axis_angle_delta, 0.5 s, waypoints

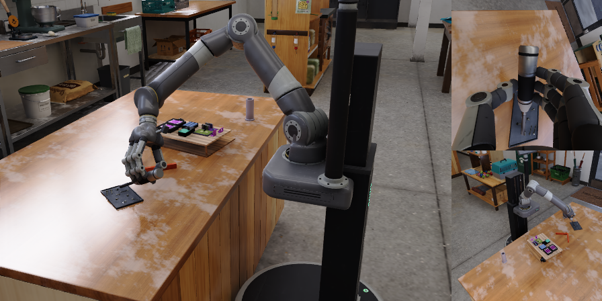R 527 247 96, -25 64 -73, 47 74 48, 27, tips 0 -27 175, 30 24 177, 0 23 177, -30 23 177. Base. Camera -206 1396 751, 34 -86 -39, -93 -36 -2

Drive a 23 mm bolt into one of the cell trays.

position: 0.7 0.5 -0.8; rotation: 0.05 -0.12 0.99 0.6; gripper: 1.3; thumb: 0.0 2.5 -1.0; index: 0.0 -1.4 -0.5; middle: 0.0 -1.4 -0.5; ring: 0.0 -1.5 -0.6
base: 0.0 0.0 0.0
